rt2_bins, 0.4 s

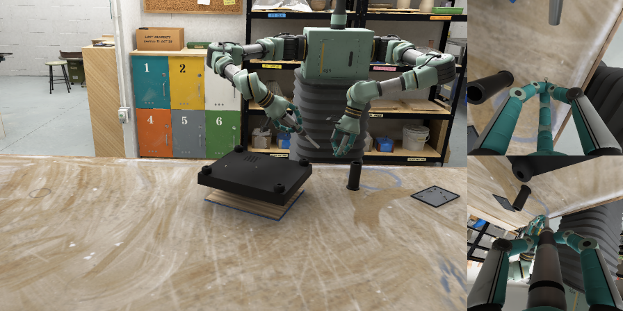R 467 -205 219, -25 72 -65, -96 -28 6, 23, tips 0 -18 145, 21 10 146, -14 8 145. L 410 -31 94, 9 -24 -97, -63 -76 13, 0, tips 0 4 146, 4 -1 146, -5 -4 146. Base. Camera 1805 -383 641, -93 -3 -38, -4 100 1

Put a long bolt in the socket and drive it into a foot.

0 124 137 122 129 128 128 215 128 128 128 128 128 128 128 128 128 127 124 128 128 127 126 163 128 128 128 128 128 128 128 128 128 128 128 128
